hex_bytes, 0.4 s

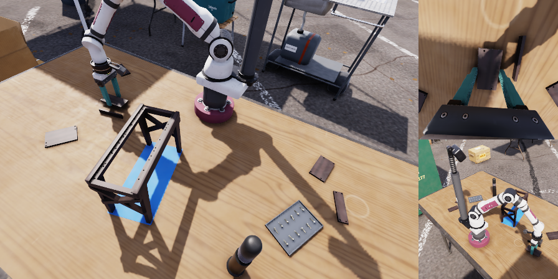R -367 591 713, 0 100 1, -37 1 -93, 50. Camera 619, 5 76 65, 100 -7 0

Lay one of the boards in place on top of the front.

88EA8D5477F179F2E7759
